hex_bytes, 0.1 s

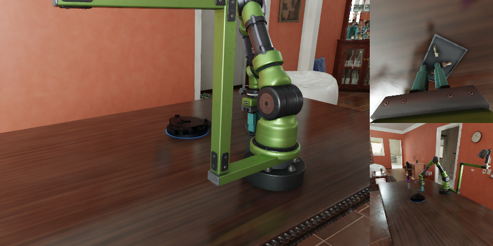R 271 396 1081, 4 100 -6, 84 0 55, 20. Camera 1175, 0 33 94, 100 0 0

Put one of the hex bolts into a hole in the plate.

800800800800800800FFD
